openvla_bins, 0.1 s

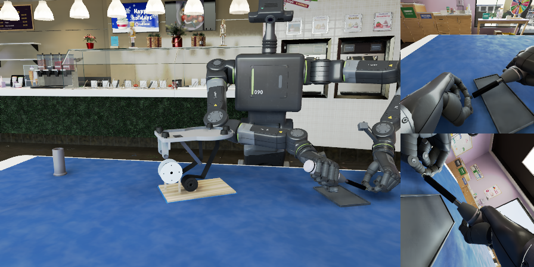R 360 172 909, -15 89 -44, 49 -32 -81, 0, tips 36 63 103, 19 35 71, 5 34 71, -9 30 66, -21 28 65. L 513 178 973, -56 83 6, -19 -19 96, 0, tips 18 -39 107, 19 -51 108, 7 -45 63, -10 -43 56, -22 -42 51. Base. Camera 381, -1 -98 -20

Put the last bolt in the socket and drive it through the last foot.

130 129 129 128 128 128 0 128 128 128 128 128 128 128 128 128 128 128 128 128 128 128 128 128 128 128 128 128 1 128 128 128 128 128 128 128 128 128 128 128 128 128 128 128 128 128 128
